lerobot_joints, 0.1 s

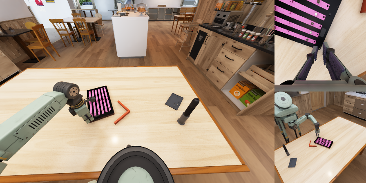R joints -104 97 88 120 83 87 32, 531 289 48, 1 0 -100, -74 -67 -1, 15. Torso joints 596. Base. Head -2 45. Camera 237 -3 568, 71 -2 -71, -4 -100 0
{"j1.pos": -104.0, "j2.pos": 97.5, "j3.pos": 88.2, "j4.pos": 120.1, "j5.pos": 82.6, "j6.pos": 87.2, "j7.pos": 31.7, "grip.pos": 13, "t1.pos": 595.6, "forward.pos": 0.0, "left.pos": 0.0, "turn_left.pos": 0.0, "pan.pos": -2.0, "tilt.pos": 45.1}

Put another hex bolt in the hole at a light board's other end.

{"j1.pos": -105.9, "j2.pos": 95.4, "j3.pos": 85.4, "j4.pos": 118.3, "j5.pos": 79.1, "j6.pos": 88.1, "j7.pos": 51.6, "grip.pos": 13, "t1.pos": 583.7, "forward.pos": 0.0, "left.pos": 0.0, "turn_left.pos": 0.0, "pan.pos": -2.0, "tilt.pos": 45.1}
